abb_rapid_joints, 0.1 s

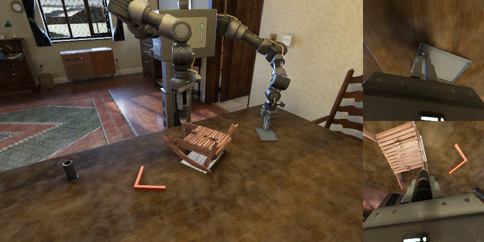R joints 109 26 -124 99 -62 13 -49, 546 -230 308, 0 1 -100, 50 -86 0, 30. L joints 59 42 -95 78 -60 -17 13, 482 358 29, 0 0 -100, 94 -35 0, 10. Torso joints 865. Base. Camera 1287 -552 657, -81 34 -47, 40 92 -2
T_ROB_R: MoveAbsJ [109.1,25.8,-123.8,98.6,-62.1,13.1,-49.1], vmax, fine, tool0;
T_ROB_R: g_MoveTo 30.5;
T_ROB_L: MoveAbsJ [59.2,41.9,-95.0,78.2,-59.7,-16.5,12.5], vmax, fine, tool0;
T_ROB_L: g_MoveTo 9.7;
Set_torso [864.8];
Set_base [0.0,0.0,0.0];

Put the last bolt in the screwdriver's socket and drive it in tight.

T_ROB_R: MoveAbsJ [109.1,25.9,-123.8,98.9,-62.1,12.9,-48.9], vmax, fine, tool0;
T_ROB_R: g_MoveTo 0.0;
T_ROB_L: g_MoveTo 9.8;
Set_base [0.0,0.1,0.0];
